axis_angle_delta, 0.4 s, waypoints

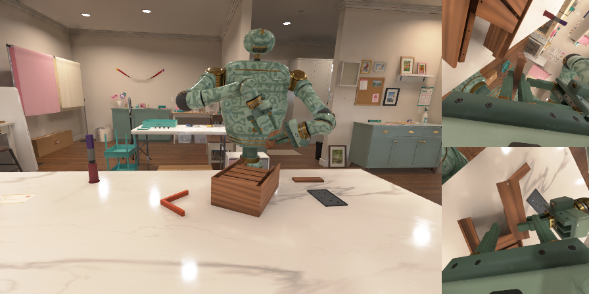R 399 -25 273, 0 50 -87, 50 75 43, 66. L 430 -5 228, -50 -75 -42, 1 -50 87, 11. Base. Camera 1358 -336 417, -97 11 -23, 10 99 2

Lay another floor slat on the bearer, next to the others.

right position: -0.1 2.1 -3.2; rotation: 0.01 0.05 1.00 0.5
left position: 0.0 0.0 0.0; rotation: 0.05 0.91 -0.40 0.1; gripper: 0.0
base: 0.0 0.0 0.0
